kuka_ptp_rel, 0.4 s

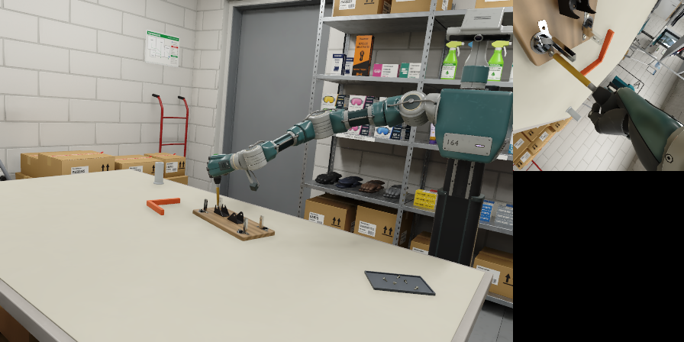R joints 23 75 -44 66 5 -64 12, 382 -793 143, -51 -84 -20, 85 -45 -27, 0, tips 35 64 102, 20 38 68, 5 36 68, -9 32 65, -21 30 63. Torso joints 702. Base. Camera 1482 225 420, -79 -58 -18, -60 79 9

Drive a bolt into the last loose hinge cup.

PTP_REL {A1 -0.79, A2 0.13, A3 -0.41, A4 1.52, A5 -2.13, A6 -1.76, A7 2.00}
GRIP(0.4)
SET_middle({middle_x 0.9, middle_y 0.2, middle_z -1.9})
